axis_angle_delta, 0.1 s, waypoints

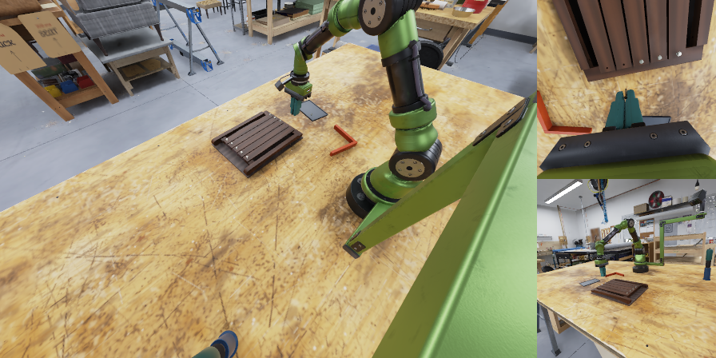R 438 -93 81, 0 0 -100, 100 -2 0, 6. Camera 32 450 536, 41 -40 -82, -69 -72 0

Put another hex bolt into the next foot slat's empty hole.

position: 1.0 5.0 0.0; rotation: 0.01 0.01 1.00 5.3; gripper: 0.7
